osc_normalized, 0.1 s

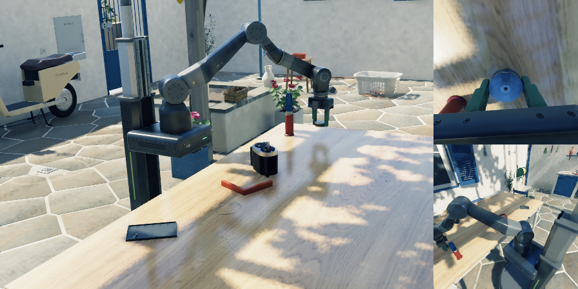R 570 445 822, 0 0 -100, 98 -21 0, 51. Base. Camera 1391 -1759 1441, -51 81 -29, 85 52 -5

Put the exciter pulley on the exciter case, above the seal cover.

[0.005, -0.135, 0.043, 0.002, 0.000, -0.030, 0.26, 0.000, 0.000, 0.000]
